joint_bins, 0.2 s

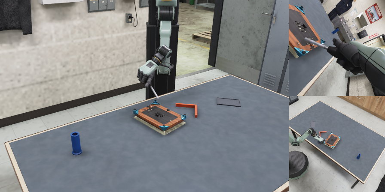R joints 7 11 125 -39 -94 7, 553 -198 128, -5 -41 -91, 77 -59 22, 0, tips 80 115 94, 28 39 89, 7 36 73, -15 35 64. Torso joints 537. Base. Camera 2132 -265 836, -90 5 -44, 5 100 1

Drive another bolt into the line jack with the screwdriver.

137 117 127 140 136 143 0 128 128 128 128 128 128 128 128 128 128 128 128 128 128 128 128
